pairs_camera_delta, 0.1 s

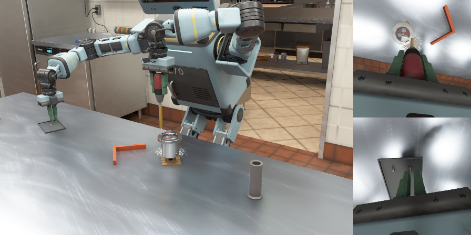R -600 1 1808, 4 94 34, 73 -26 63, 9. L -61 -98 1325, 3 94 34, -80 -18 57, 36. Base. Camera 630, -3 -94 -34

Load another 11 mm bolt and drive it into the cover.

R: position x=+0 y=+3 z=+1 rotation rx=+0.0 ry=-0.1 rz=+0.1 grip=+1 | L: position x=+0 y=-1 z=+0 grip=-10
